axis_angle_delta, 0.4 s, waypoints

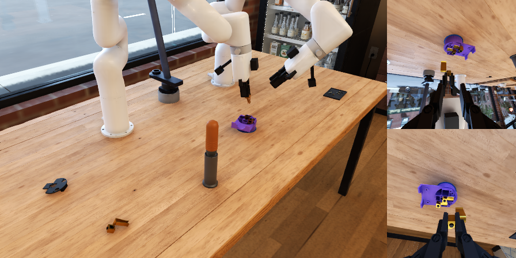R 391 40 154, 15 10 -98, -39 92 3, 12. L 489 96 208, -57 -40 -72, 57 -82 1, 30. Camera 1011 -902 645, -59 62 -51, 73 69 0

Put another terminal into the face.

right position: 0.4 -3.3 -3.4; rotation: -0.42 0.73 -0.53 12.5; gripper: 0.1
left position: 4.5 -7.6 3.9; rotation: 0.59 -0.81 -0.01 10.1; gripper: 3.0
